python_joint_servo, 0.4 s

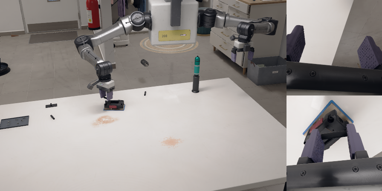R joints 38 70 -49 103 73 -85 -108, 450 -454 79, 0 0 -100, -70 -71 0, 42. L joints 73 71 -65 126 90 -100 62, 401 340 248, 0 0 -100, -14 99 0, 94. Torso joints 296. Base. Camera 2123 -390 948, -88 8 -46, 10 100 -2
right.servo_j([0.664, 1.220, -0.849, 1.796, 1.266, -1.486, -1.884])
right.gripper.move(0.042)
left.servo_j([1.266, 1.242, -1.131, 2.199, 1.578, -1.746, 1.079])
left.gripper.move(0.094)
torso.move(0.296)
base.move(0.000, 0.000, 0.000)

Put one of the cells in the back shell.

right.servo_j([0.685, 1.196, -0.894, 1.886, 1.246, -1.504, -2.313])
right.gripper.move(0.036)
